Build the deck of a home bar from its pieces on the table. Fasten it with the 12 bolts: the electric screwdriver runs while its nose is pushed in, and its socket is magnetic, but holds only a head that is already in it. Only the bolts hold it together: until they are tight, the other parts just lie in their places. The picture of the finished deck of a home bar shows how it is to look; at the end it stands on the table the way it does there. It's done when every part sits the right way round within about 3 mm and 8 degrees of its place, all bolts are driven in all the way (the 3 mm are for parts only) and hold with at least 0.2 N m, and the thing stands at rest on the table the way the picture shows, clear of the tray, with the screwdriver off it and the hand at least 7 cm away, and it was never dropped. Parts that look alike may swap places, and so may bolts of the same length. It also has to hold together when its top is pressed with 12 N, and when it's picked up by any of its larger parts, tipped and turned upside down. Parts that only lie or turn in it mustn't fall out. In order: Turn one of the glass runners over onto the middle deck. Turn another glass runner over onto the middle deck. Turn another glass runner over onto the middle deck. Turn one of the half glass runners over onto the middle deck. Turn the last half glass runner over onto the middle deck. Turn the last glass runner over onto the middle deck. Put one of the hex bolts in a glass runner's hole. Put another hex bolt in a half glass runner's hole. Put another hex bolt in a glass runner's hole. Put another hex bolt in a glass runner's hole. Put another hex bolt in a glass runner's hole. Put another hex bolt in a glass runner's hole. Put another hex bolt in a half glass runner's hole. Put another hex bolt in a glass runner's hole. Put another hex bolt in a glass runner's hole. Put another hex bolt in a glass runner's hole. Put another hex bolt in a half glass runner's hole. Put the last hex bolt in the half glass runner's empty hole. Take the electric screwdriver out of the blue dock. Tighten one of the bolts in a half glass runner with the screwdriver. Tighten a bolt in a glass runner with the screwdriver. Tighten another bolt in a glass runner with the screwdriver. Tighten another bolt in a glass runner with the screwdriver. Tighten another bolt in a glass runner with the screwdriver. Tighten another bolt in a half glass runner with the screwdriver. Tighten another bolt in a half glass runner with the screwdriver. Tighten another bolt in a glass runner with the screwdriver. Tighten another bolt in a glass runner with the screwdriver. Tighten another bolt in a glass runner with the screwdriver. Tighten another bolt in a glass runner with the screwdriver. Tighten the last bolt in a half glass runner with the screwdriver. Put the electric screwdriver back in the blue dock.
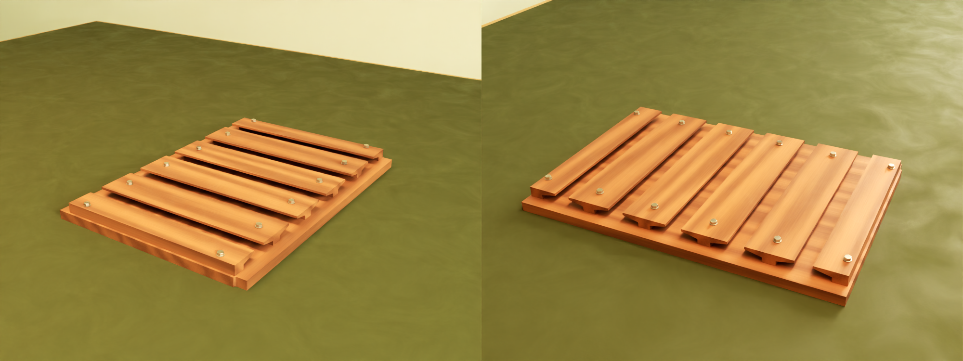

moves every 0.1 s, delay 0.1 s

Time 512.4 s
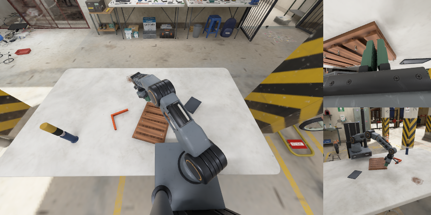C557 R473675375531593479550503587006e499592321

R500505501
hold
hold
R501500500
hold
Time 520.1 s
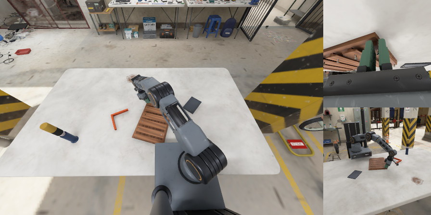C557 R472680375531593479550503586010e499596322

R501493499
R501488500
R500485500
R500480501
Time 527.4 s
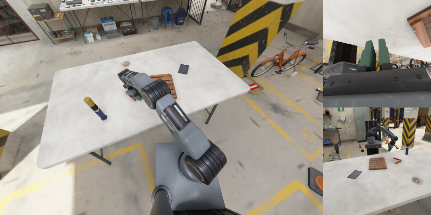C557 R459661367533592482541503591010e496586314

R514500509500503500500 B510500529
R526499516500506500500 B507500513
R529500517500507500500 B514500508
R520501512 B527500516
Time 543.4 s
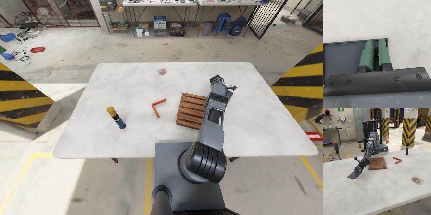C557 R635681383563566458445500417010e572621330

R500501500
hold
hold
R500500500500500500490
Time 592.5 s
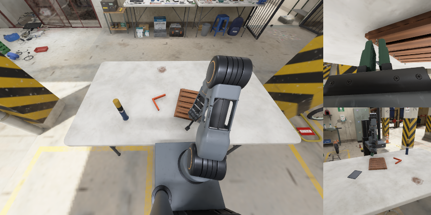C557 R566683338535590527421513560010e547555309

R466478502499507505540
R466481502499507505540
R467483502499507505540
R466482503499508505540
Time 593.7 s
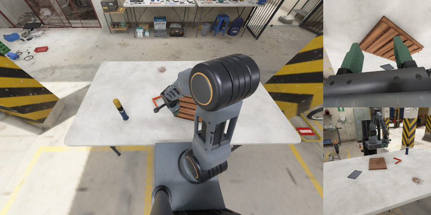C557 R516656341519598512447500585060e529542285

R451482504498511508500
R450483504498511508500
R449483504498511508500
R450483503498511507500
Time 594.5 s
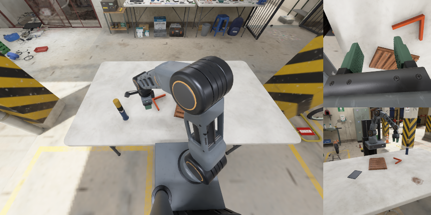C557 R474641343500600504476496597060e519545285

R448486503498512508500
R447486503498511508500
R447487503498511508500
R448490504498511508500
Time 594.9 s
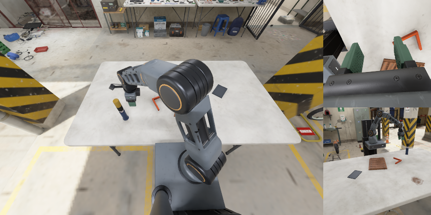C557 R455636344491600502491497600060e511548288

R449493504499511508500
R454497504499510507500
R465504503499508505500
R479509502499505504500
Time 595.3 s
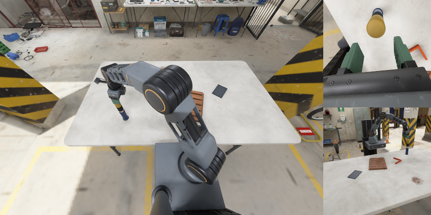C557 R431632345480598502509499600060e502555291

R491507502
hold
hold
hold
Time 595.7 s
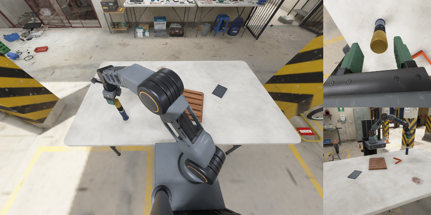C557 R426634346476597502513501599060e499558293

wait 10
R500501500
R499509501
R499519502
R499525501
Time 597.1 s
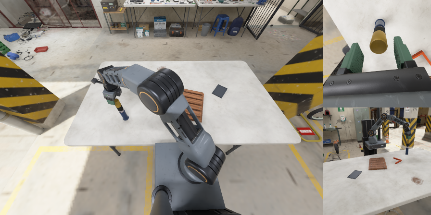C557 R425635346476597503513501599060e499558293

R499525499
R500522498
R500518500
R501513501
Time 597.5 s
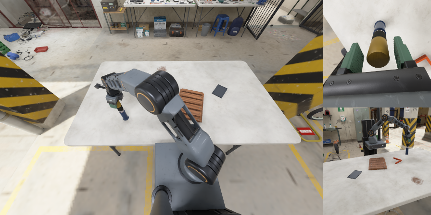C557 R425646346476597502513501599060e496561295

R501509500
R501505500
R500503500
R500502501
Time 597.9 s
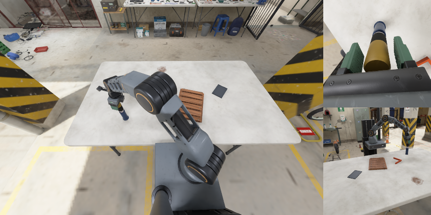C557 R425650346476597502513501599060e495563296

hold
hold
R501499500501500500460
R500500500501500500460
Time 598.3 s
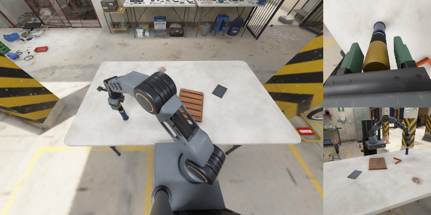C557 R425650346476597503513501599060e495563296

R500500499500500500460
R500500500499500500460
R500499500500500500460
R500500500500500500490
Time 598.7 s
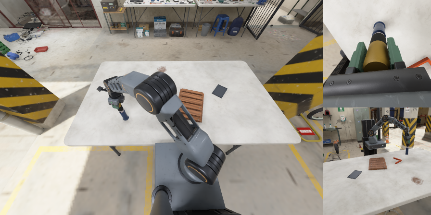C557 R425650346476597503513501599038e495563296

R500500500500500500490
R500500500500500500490
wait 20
R501495500
R501482500
R502465500
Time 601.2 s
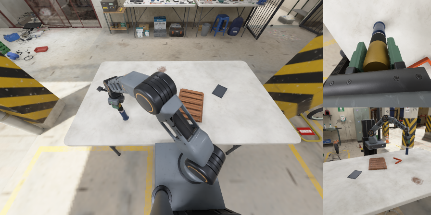C557 R425650346476597503513500599038e495563296

R501451500
R502448500500501500500
R506449501
R516455501500503500500
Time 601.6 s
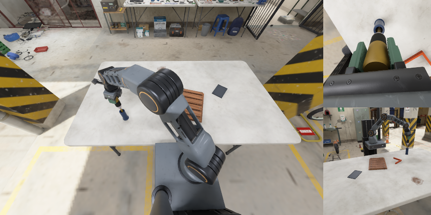C557 R426636346476597503513500599038e500557293

R533471499500506500500
R549486498500509499500
R555494496500510500500
R555497496500510500500
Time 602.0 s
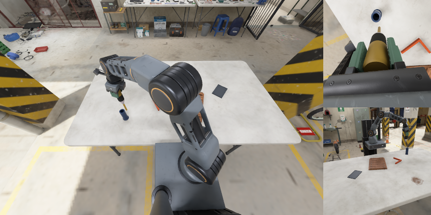C557 R438621346477597505521500598038e509549287

R555500496500510500500
R555502496500510500500
R555503497500510499500
R555504497500510499500
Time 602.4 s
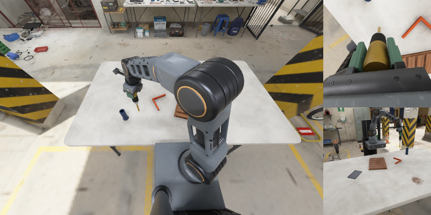C557 R461621344477597508535500594038e523541279

R554505497500510499500
R555505497500510500500
R555505498500510500500
R555507498500510499500
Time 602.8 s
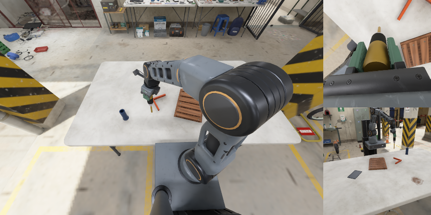C557 R483623343479597512548500588038e533538271

R554508498500510499500
R555508498500509500500
R555507499500510500500
R556507499500510499500
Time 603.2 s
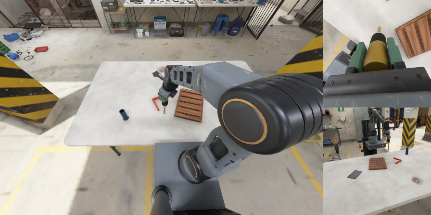C557 R506626342480597514560500580038e538537264

R556507497500510499500
R556507496500510499500
R555508496500510500500
R554508497500510500500
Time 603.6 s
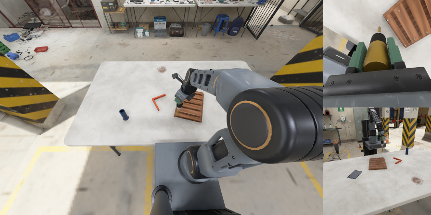C557 R529629341483597517570500571038e540537260

R555509497500510499500
R555510497500509499500
R554512498500509499500
R550514499500509499500
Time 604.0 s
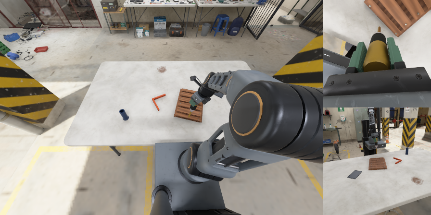C557 R551633340485597519579501561038e541537262

R542515498500508499500
R532516498500506500500
R520514499500504500500
R511512501
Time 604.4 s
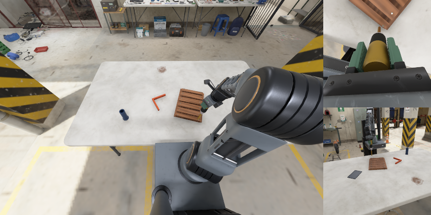C557 R568639339487597520586501552038e546538269

R504506500
hold
hold
hold
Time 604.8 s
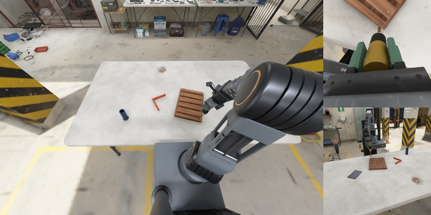C557 R570643339488597521586500550038e548538272

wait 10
R500499501
R500499502
R500500504
R499500504
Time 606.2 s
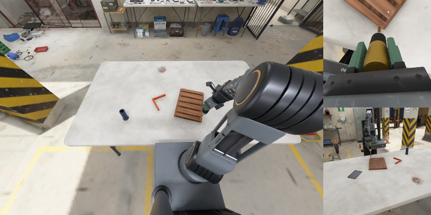C557 R570643339488597521586500550038e548538273

R499500503
R499500502
R500500502
hold
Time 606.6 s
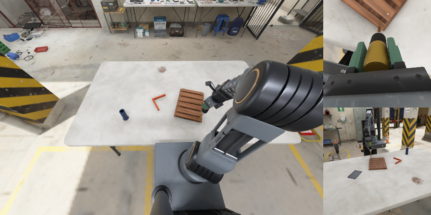C557 R570643341488597521586500550038e548539274

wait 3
R500499500
hold
hold
R500499499
hold
hold
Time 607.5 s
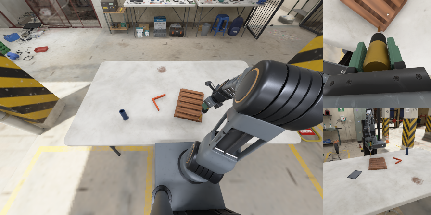C557 R570644341488597521586500550038e548539274

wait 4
R500501500
R500502500
R499501500
hold
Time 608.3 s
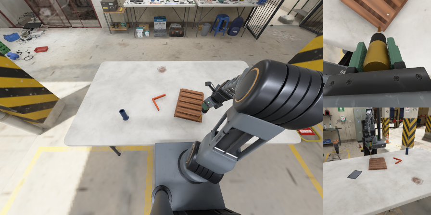C557 R570645341487597521586500550038e549539275

R499499499
hold
R499500500
R499501500
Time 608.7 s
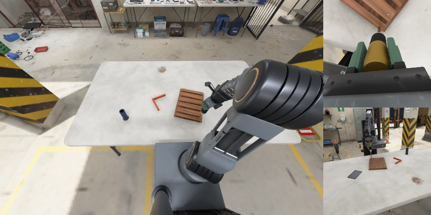C557 R570645341487597521586500550038e549539275

R500501500
R500502500
hold
R500501500
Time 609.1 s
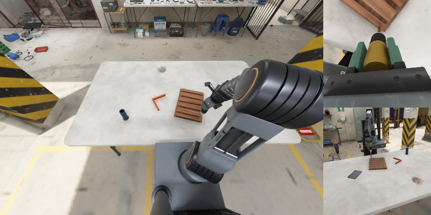C557 R570645341488597521586500550038e549539275

hold
hold
hold
hold
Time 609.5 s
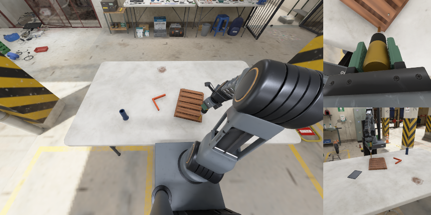C557 R570645341487597521586500550038e549539275

hold
hold
R500502500
R500504500
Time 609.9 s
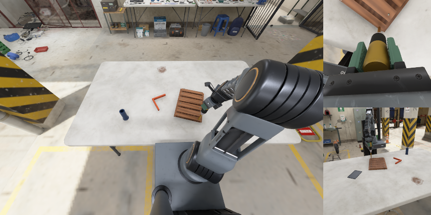C557 R570645341487597521586500550038e549539275

R500504500
hold
hold
hold
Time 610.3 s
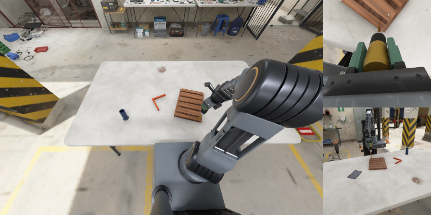C557 R570646341487597521586500550038e549539276

R500503500
hold
hold
hold
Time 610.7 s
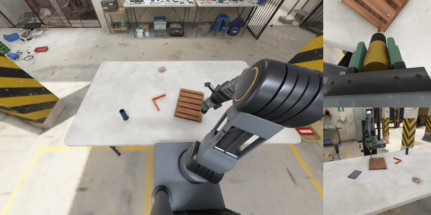C557 R570646341487597521586500550038e549539276

hold
hold
hold
hold
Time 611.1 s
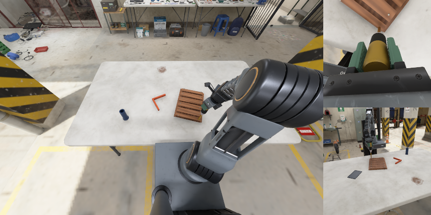C557 R570646341487597521586501550038e549539276

R500503500
hold
hold
hold
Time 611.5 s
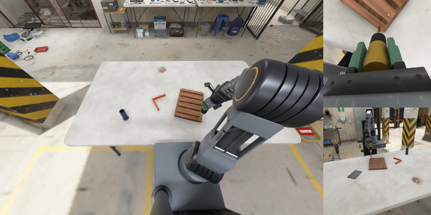C557 R570646341487597521586500550038e549539276

hold
R500503500
hold
hold
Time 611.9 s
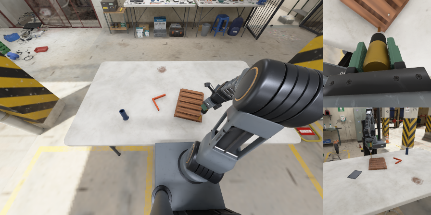C557 R570646341487597521586500550038e549539276

hold
hold
hold
R500503500
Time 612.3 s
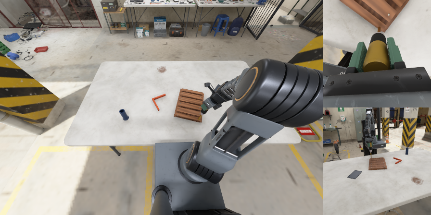C557 R570646341487597521586500550038e549539276

hold
hold
R499503500
hold
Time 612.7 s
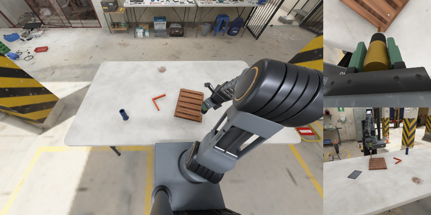C557 R570646341487597521586501550038e549539276

R500503500
hold
hold
R500503500
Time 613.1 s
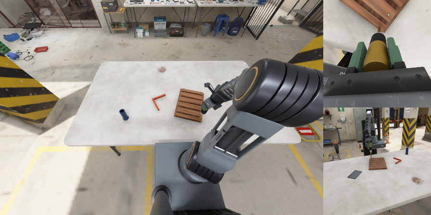C557 R570647341487597521586500550038e549539276

hold
hold
R500503500
hold
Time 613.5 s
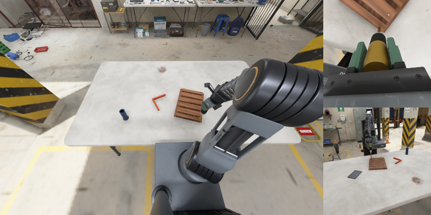C557 R570647341487597521586500550038e549539276

hold
R500503500
hold
R500504500
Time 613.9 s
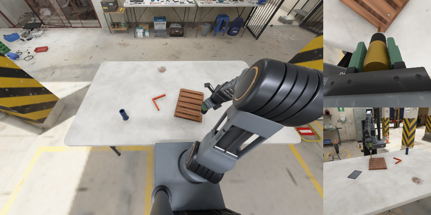C557 R570647341487597521586500550038e549539276

hold
hold
hold
hold
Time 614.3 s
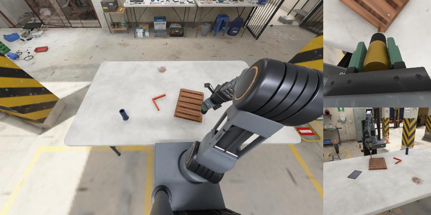C557 R570647341487597521586500550038e549539277

hold
hold
hold
hold
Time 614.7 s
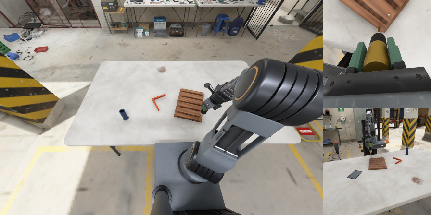C557 R570647341487597521586500550038e549539277

hold
hold
R500503501
hold
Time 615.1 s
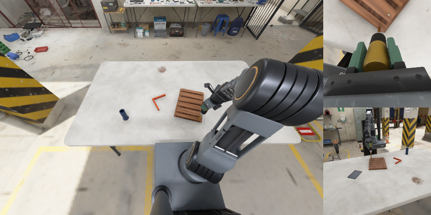C557 R570647341487597521586500550038e549539277

hold
R500503500
hold
hold
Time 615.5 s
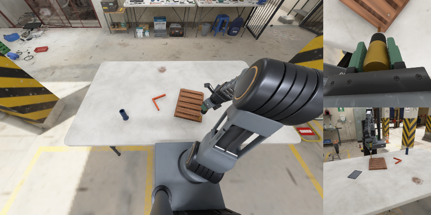C557 R570647341487597521586501550038e550539277

hold
hold
hold
hold
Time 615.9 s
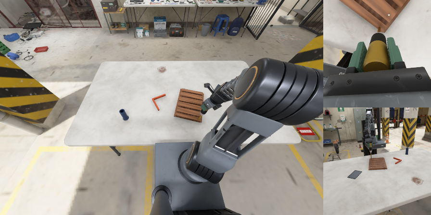C557 R570647341487597521586501551038e550539277

hold
hold
hold
hold
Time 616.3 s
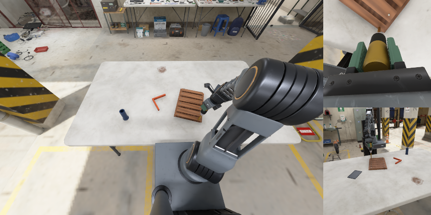C557 R570647341487597521586501550038e550539277

hold
hold
hold
hold
